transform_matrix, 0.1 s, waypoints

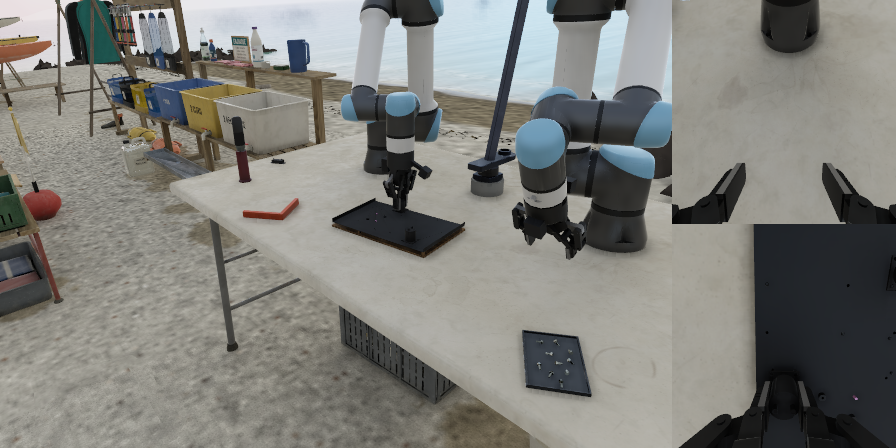R 338 -47 57, 0 -1 -100, 98 18 0, 26. L 386 436 107, -45 -8 -89, -8 100 -5, 77. Camera 1263 898 590, -54 -73 -41, -79 61 -6
right matrix: -0.177 0.984 0.000 0.338 0.984 0.177 -0.008 -0.047 -0.008 -0.001 -1.000 0.057; gripper: 0.026
left matrix: -0.892 -0.079 -0.445 0.386 -0.049 0.996 -0.080 0.436 0.450 -0.049 -0.892 0.107; gripper: 0.077

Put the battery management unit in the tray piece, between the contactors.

right matrix: -0.177 0.984 0.001 0.338 0.984 0.177 -0.009 -0.047 -0.009 -0.001 -1.000 0.057; gripper: 0.016
left matrix: -0.898 -0.072 -0.435 0.373 -0.048 0.997 -0.065 0.484 0.438 -0.038 -0.898 0.117
